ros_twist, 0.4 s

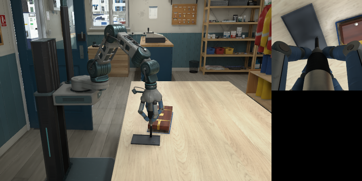R 505 -386 882, 5 -1 -100, 95 30 5, 23, tips 0 -26 155, 28 0 156, 0 16 156, -14 0 156. Base. Camera 430 -1495 1374, -1 95 -30, 100 1 -1

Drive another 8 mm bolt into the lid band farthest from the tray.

twist: {linear: {x: 0.006, y: -0.002, z: 0.000}, angular: {x: 0.00, y: 0.01, z: -0.67}}
gripper: {position: 0.008}
thumb: {thumb_x: 0.000, thumb_y: 0.000, thumb_z: 0.000}
index: {index_x: -0.003, index_y: 0.000, index_z: 0.000}
middle: {middle_x: 0.000, middle_y: 0.000, middle_z: 0.000}
ring: {ring_x: 0.000, ring_y: 0.000, ring_z: 0.000}
cmd_vel: {linear: {x: 0.000, y: 0.000}, angular: {z: 0.000}}
